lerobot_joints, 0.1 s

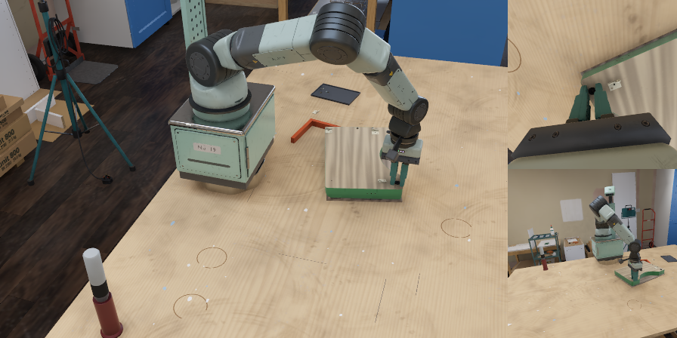R joints 22 64 40 104 -64 40 -33, 467 33 814, -1 1 -100, -100 0 1, 14. Camera 557 -1236 1749, -30 76 -58, 94 34 -5
{"j1.pos": 22.0, "j2.pos": 63.6, "j3.pos": 40.3, "j4.pos": 104.0, "j5.pos": -64.4, "j6.pos": 39.8, "j7.pos": -33.2, "grip.pos": 15}

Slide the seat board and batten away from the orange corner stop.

{"j1.pos": 21.8, "j2.pos": 64.8, "j3.pos": 40.7, "j4.pos": 100.5, "j5.pos": -63.4, "j6.pos": 41.2, "j7.pos": -35.2, "grip.pos": 0}
